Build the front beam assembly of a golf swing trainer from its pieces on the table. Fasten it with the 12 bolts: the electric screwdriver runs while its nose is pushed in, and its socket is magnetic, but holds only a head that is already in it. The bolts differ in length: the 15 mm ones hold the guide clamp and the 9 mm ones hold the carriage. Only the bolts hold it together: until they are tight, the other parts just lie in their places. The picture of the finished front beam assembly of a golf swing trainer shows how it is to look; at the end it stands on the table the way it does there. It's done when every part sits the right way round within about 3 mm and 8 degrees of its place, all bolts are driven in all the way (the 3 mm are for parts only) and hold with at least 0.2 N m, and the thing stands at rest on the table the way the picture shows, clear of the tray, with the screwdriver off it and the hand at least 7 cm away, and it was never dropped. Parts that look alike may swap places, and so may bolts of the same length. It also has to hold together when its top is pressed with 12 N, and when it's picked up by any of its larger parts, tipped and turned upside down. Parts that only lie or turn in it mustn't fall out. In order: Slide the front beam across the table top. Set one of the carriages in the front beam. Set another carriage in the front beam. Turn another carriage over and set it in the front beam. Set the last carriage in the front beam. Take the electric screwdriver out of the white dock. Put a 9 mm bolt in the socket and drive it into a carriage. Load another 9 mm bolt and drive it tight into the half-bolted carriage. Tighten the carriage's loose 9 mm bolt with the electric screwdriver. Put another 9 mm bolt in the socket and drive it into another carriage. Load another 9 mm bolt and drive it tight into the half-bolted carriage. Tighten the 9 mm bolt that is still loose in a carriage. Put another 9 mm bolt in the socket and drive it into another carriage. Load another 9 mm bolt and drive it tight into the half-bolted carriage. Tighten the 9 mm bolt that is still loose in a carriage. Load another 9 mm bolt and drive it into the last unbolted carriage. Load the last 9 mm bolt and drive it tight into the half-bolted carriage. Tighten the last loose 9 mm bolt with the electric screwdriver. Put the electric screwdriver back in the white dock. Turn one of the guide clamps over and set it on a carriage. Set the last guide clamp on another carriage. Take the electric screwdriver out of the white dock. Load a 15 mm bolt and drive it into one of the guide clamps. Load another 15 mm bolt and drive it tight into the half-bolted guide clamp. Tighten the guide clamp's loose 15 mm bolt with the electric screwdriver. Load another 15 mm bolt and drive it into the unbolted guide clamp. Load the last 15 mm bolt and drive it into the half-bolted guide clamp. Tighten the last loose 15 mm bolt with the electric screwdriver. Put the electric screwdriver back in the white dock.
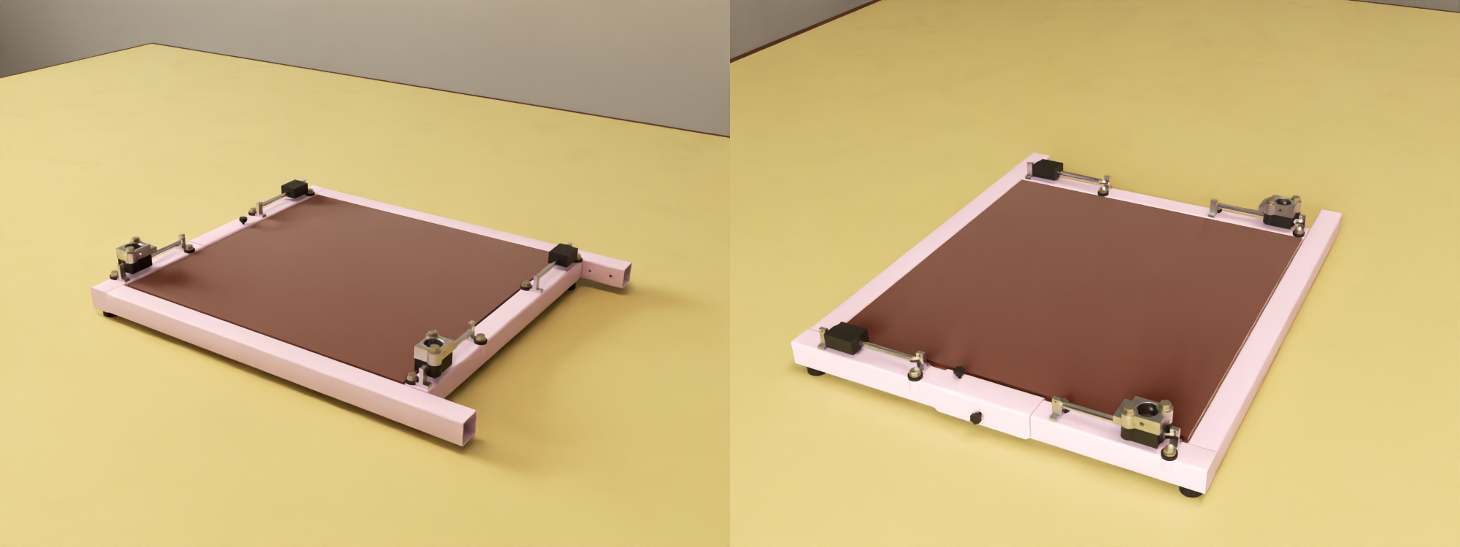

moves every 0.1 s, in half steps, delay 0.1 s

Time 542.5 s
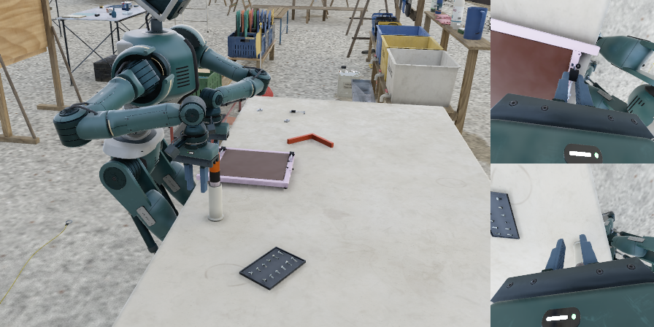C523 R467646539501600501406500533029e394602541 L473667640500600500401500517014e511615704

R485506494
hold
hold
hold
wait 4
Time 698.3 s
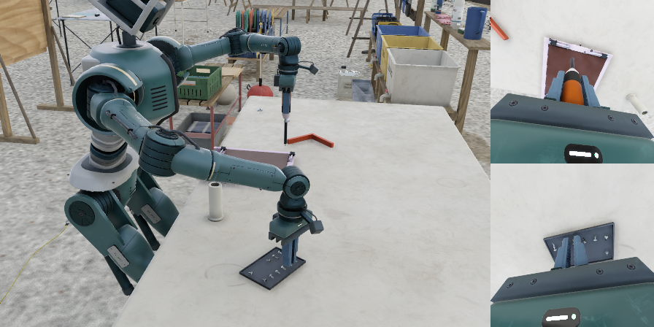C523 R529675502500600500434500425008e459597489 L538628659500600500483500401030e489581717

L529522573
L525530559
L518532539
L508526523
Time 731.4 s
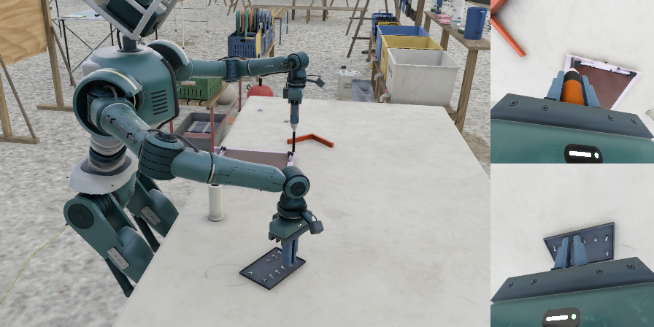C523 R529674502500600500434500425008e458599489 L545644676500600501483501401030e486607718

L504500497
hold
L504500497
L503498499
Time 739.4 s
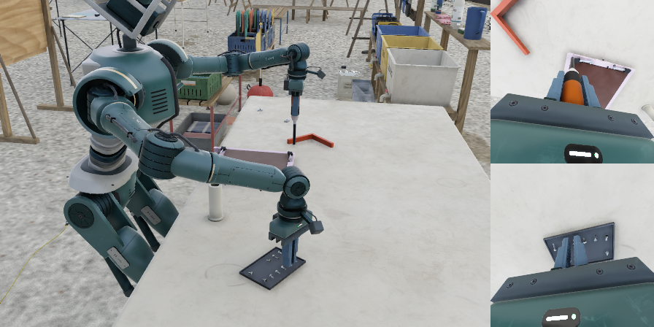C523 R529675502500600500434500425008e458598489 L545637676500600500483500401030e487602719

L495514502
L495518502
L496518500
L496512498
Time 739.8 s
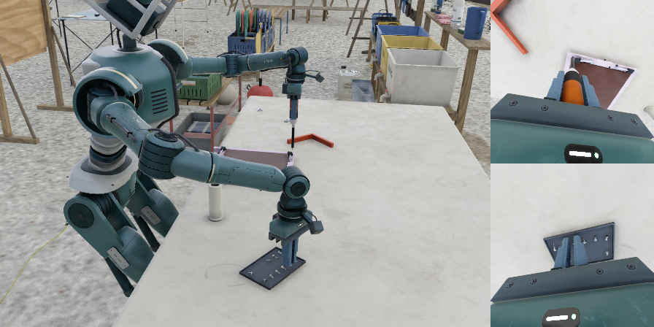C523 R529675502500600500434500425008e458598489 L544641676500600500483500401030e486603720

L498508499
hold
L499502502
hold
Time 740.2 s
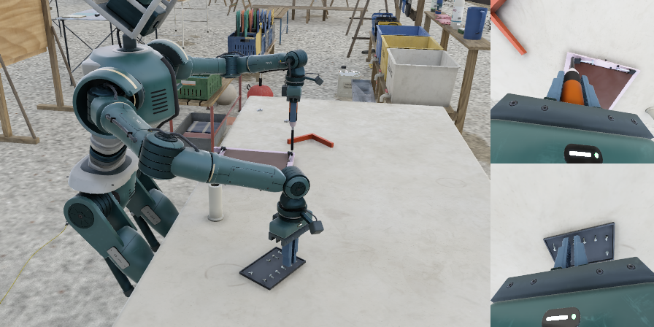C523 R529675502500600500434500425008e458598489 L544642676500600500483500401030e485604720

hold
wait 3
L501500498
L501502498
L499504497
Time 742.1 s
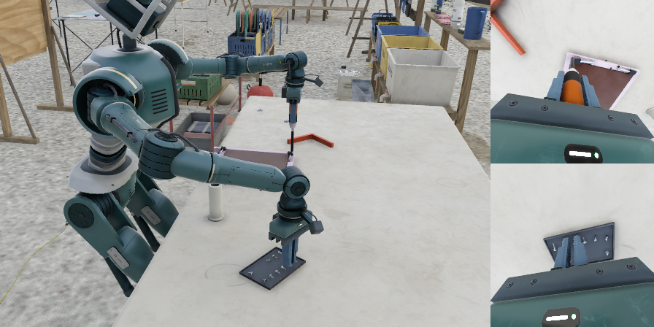C523 R529675502500600500434500425008e458598489 L544644676500600500483500401030e485604720

hold
hold
hold
hold
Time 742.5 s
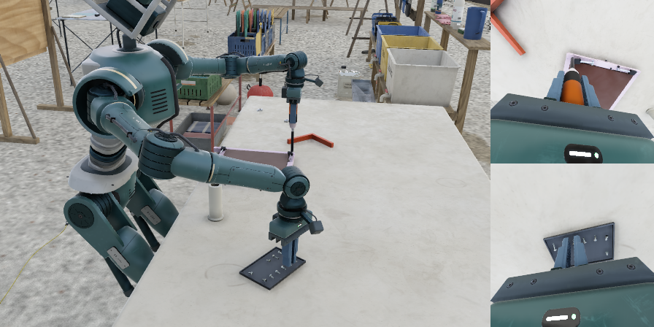C523 R529674502500600500434500425008e458598489 L544644676500600500483500401030e485604720

hold
hold
hold
hold
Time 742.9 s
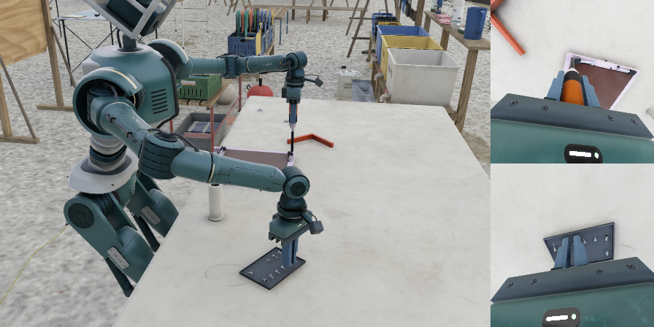C523 R529675502500600500434500425008e458598489 L544644676500600500483500401030e485604720

hold
L498500499
hold
L499500497
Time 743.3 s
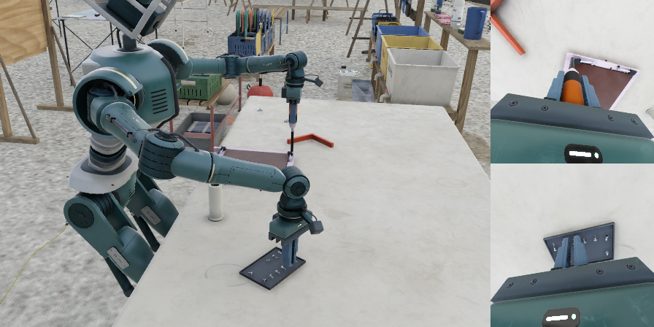C523 R529675502500600500434500425008e458598489 L544644676500600500483500401030e485604720

L501500498
L503502499
hold
L504500502
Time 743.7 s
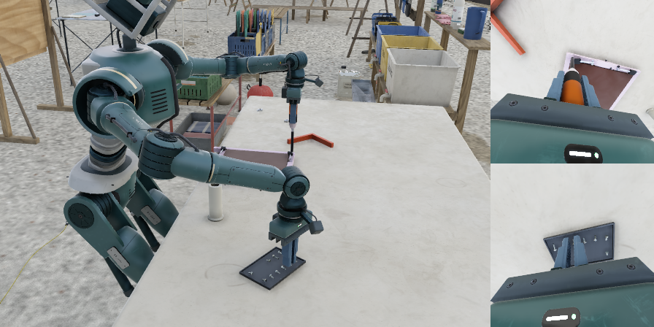C523 R529674502500600500434500425008e458598489 L544644675500600500483500401030e485604719

L501500503
L498500504
L496502503
L496502500
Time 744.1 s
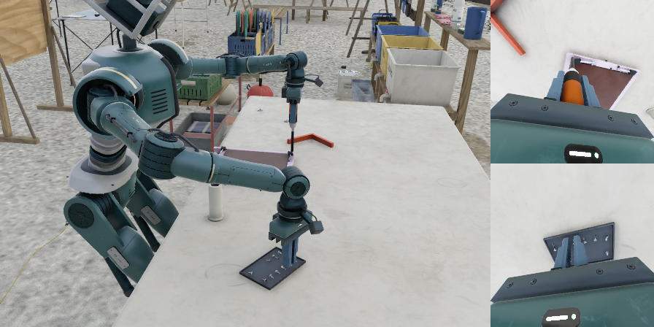C523 R529674502500600500434500425008e458598489 L544644676500600500483500401030e485604720

hold
L499500497
L501500498
hold
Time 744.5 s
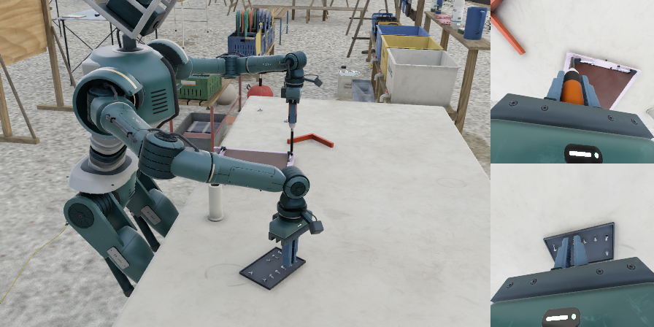C523 R529675502500600500434500425008e458598489 L543644676500600500483500401030e485604720

hold
hold
hold
Le500512496
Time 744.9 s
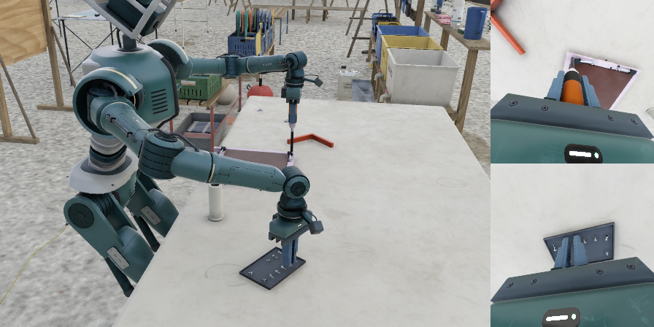C523 R529674502500600500434500425008e458598489 L543644676500600500483500401030e485604720

hold
hold
hold
hold
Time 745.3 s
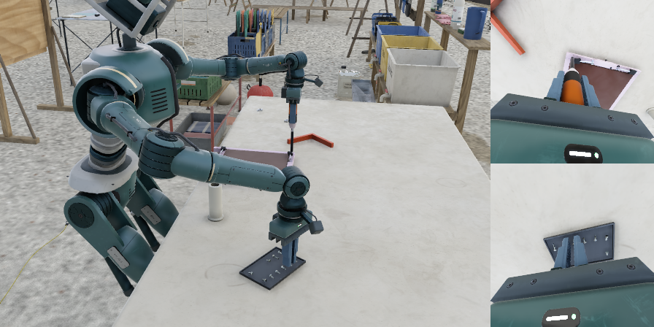C523 R529675502500600500434500425008e458598489 L543644675500600500483500401030e485606719

hold
hold
hold
hold
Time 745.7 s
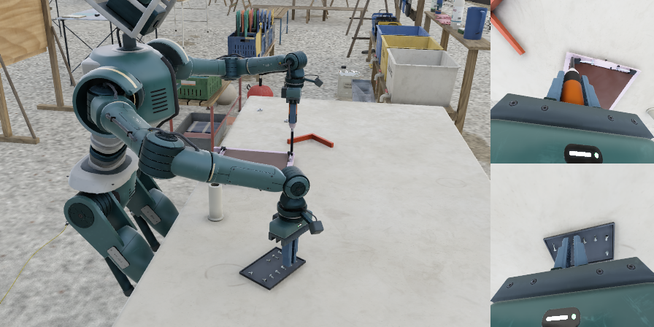C523 R529675502500600500434500425008e458598489 L543644675500600500483500401030e485606719

hold
hold
hold
hold
hold
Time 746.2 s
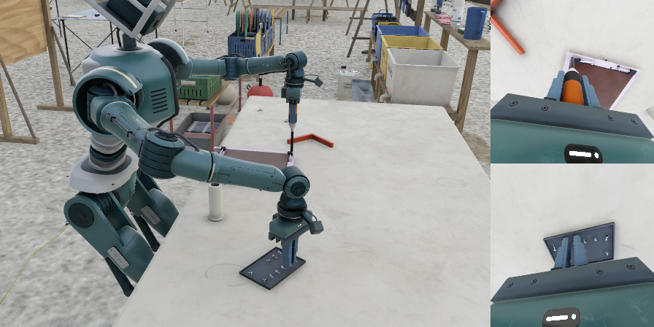C523 R529674502500600500434500425008e458598489 L543644675500600500483500401030e485606719

L501502498
L503502499
hold
L502500501
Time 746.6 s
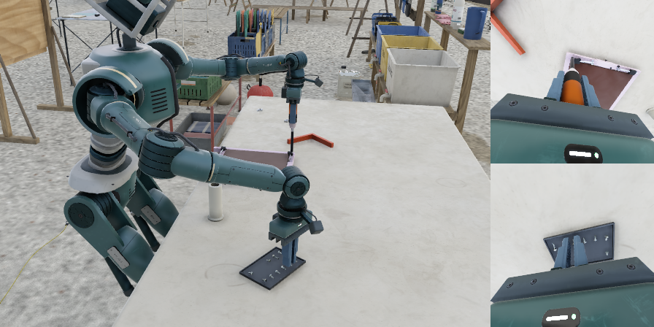C523 R529674502500600500434500425008e458598489 L544644675500600500483500401030e485606719

hold
L501500503
L499502502
L497500501
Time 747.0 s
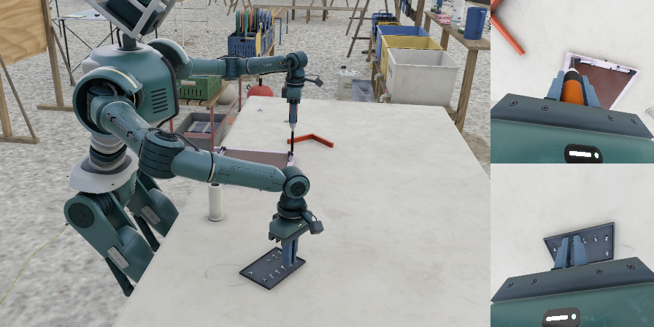C523 R529675502500600500434500425008e458598489 L544644676500600500483500401030e485606719

hold
L499502497
hold
L502500496
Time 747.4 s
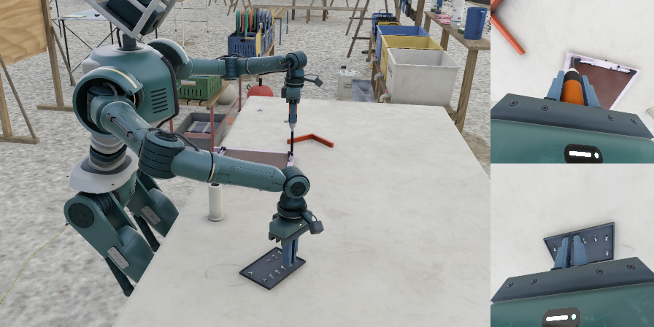C523 R529674502500600500434500425008e458598489 L543644675500600500483500401030e485606719

L503500499
L504500500
L501498503
L501500503
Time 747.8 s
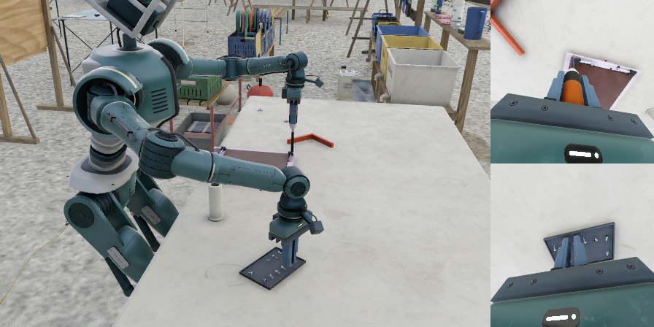C523 R529674502500600500434500425008e458598489 L544644675500600500483500401030e485606719

L498500504
L496500503
hold
L496502500
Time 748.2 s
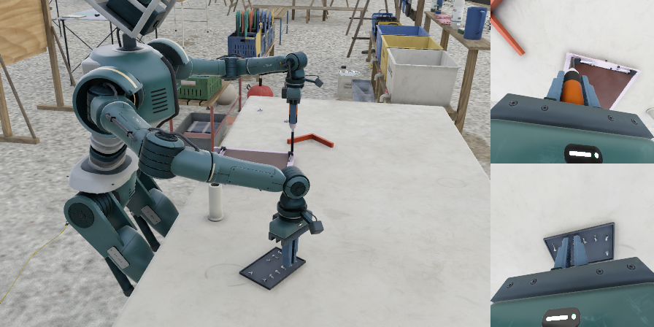C523 R529674502500600500434500425008e458598489 L544644676500600500483500401030e485606719

L496502498
L497502496
L499502497
L501502498
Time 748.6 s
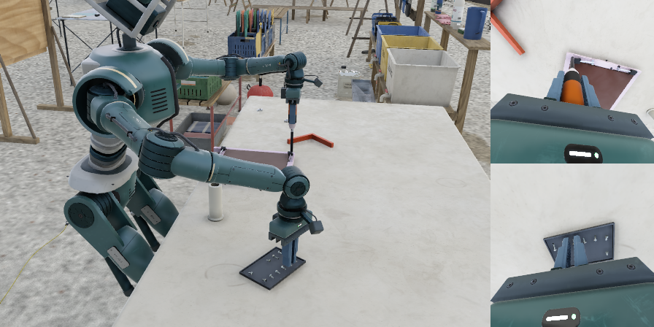C523 R529674502500600500434500425008e458598489 L543644675500600500483500401030e485606719

hold
hold
hold
hold
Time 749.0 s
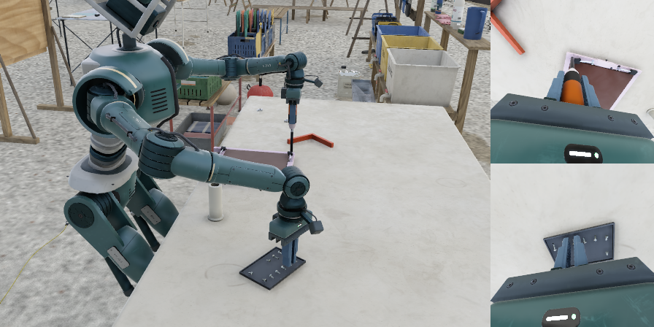C523 R529675502500600500434500425008e458598489 L543644675500600501483501401030e485606719

hold
Le501512498
hold
hold
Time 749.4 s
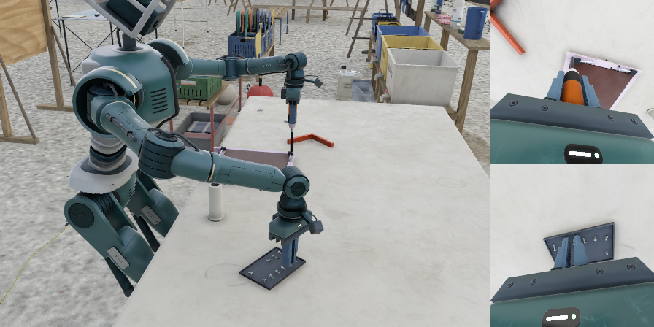C523 R529675502500600500434500425008e458599489 L543644675500600501483500401030e485608719

hold
hold
hold
hold
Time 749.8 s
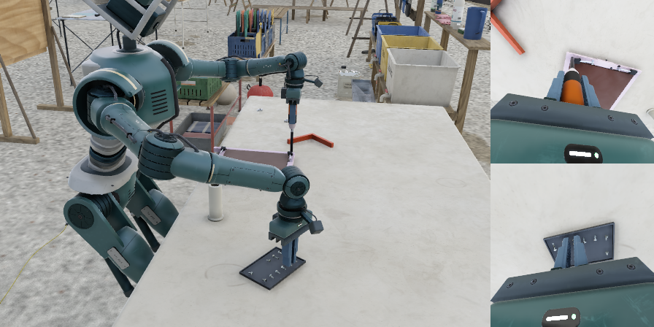C523 R529674502500600500434500425008e458599489 L543644675500600501483500401030e485607719

hold
hold
hold
hold
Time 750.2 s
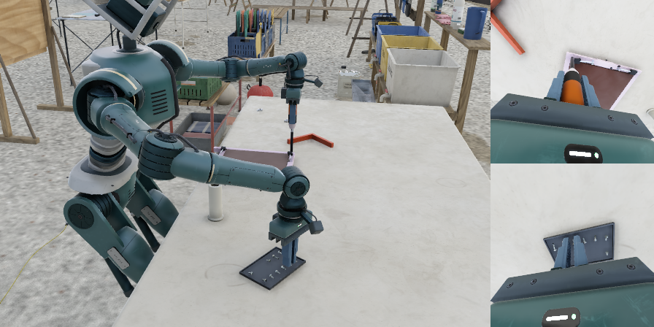C523 R529674502500600500434500425008e458599489 L543644675500600501483500401030e485607719

hold
L503502499
L508502498
L515500497
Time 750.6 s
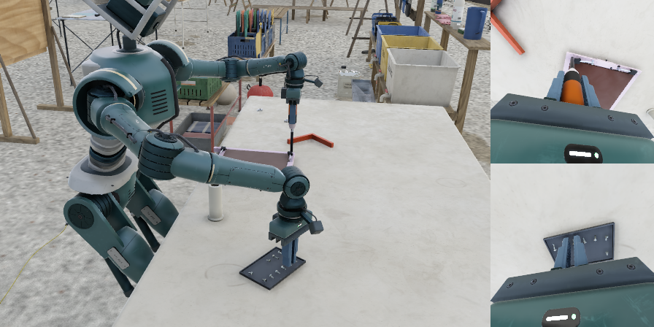C523 R529674502500600500434500425008e458599489 L543644675499600500483500401030e486607718

hold
L505500498
hold
L501498498
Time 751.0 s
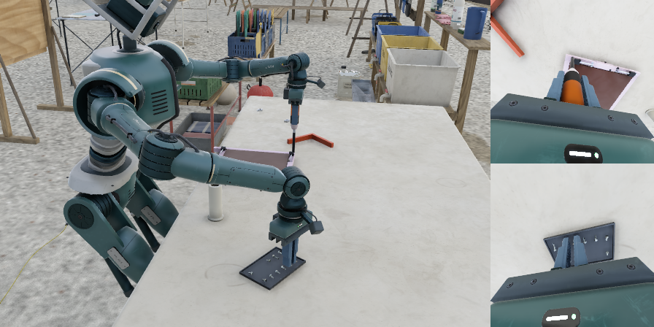C523 R529674502500600500434500425008e458599489 L545645675499600500483500401030e487608717

L500500500
L502500501
L502500501
L501500498
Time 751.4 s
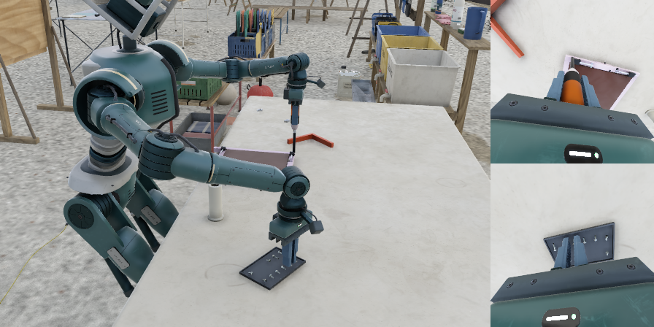C523 R529674502500600500434500425008e458599489 L546645675500600500483500401030e487608717

L500502500
hold
L497502501
L497502501
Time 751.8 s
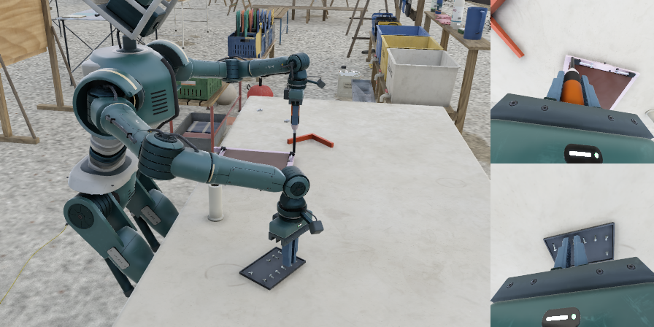C523 R529674502500600500434500425008e458599489 L545645675500600500483500401030e487608718

L497502501
hold
L498502499
L501500498
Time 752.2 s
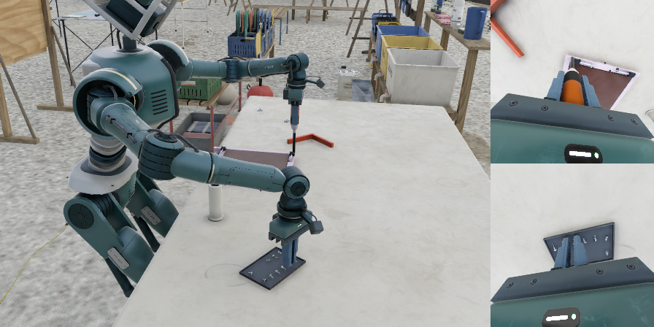C523 R529675502500600500434500425008e458599489 L545645675500600500483500401030e486608718

L504500497
hold
L502502501
hold
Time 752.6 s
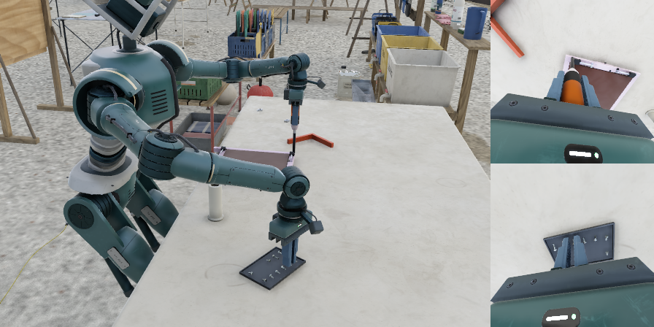C523 R529675502500600500434500425008e458599489 L545645675499600501483501401030e487608717

L499500502
L496500500
hold
L497500501
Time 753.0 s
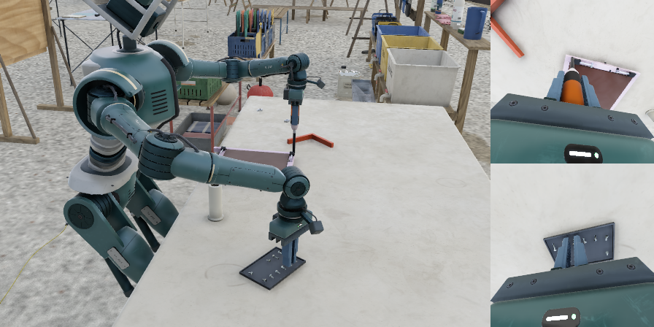C523 R529675502500600500434500425008e458599489 L545645675500600500483500401030e486608718

hold
hold
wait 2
L500502500
L504502500
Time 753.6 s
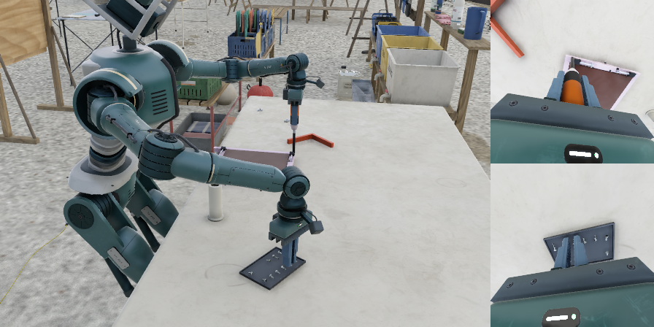C523 R529674502500600500434500425008e458599489 L545645675500600500483500401030e486608718

hold
hold
hold
hold
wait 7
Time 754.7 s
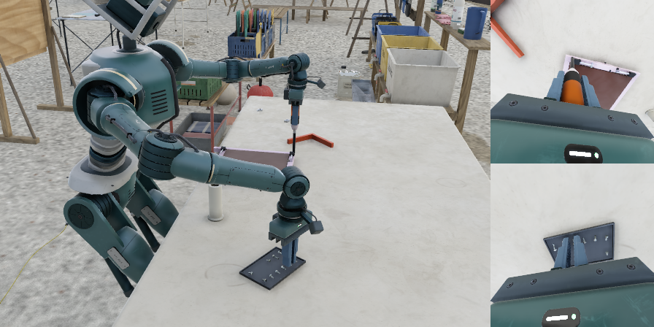C523 R529674502500600500434500425008e458599489 L545645675499600500483500401030e487608717

hold
hold
hold
hold
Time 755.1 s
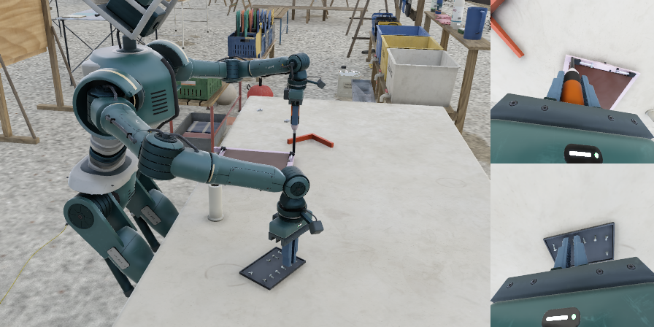C523 R529674502500600500434500425008e458599489 L545645675499600500483500401030e487608717

hold
hold
hold
hold
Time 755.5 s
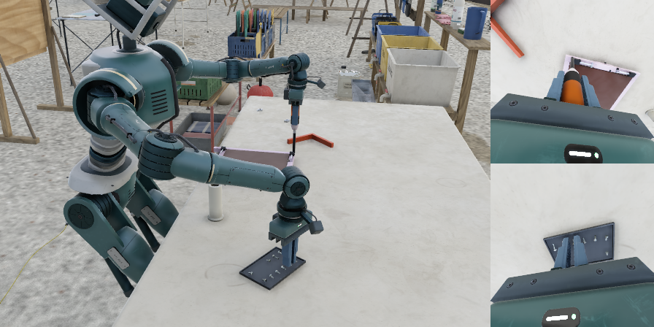C523 R529674502500600500434500425008e458599489 L545645675499600500483500401030e487608717

hold
hold
hold
hold
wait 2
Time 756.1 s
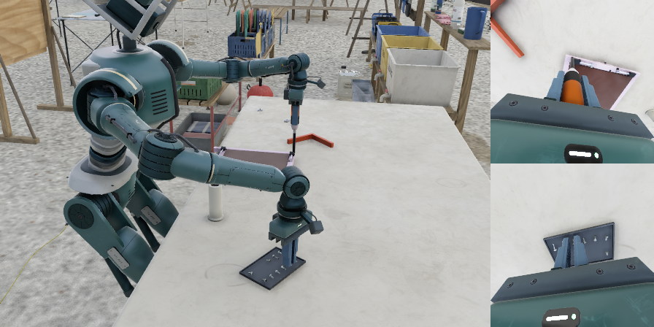C523 R529674502500600500434500425008e458599489 L545645675499600500483500401030e487608717

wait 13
L502504501
L502508501
L502514501
hold
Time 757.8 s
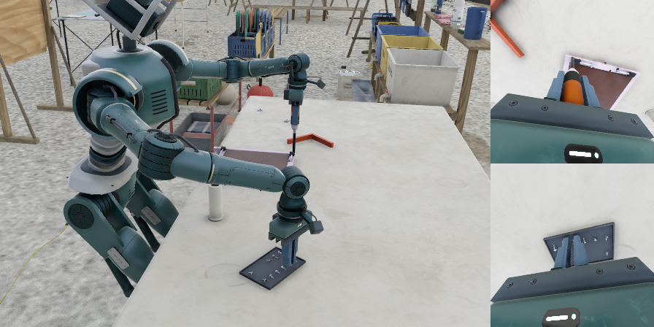C523 R529674502500600500434500425008e458599489 L545645675499600500483500401030e487608717

L502510501
L502510501
L502512501
hold
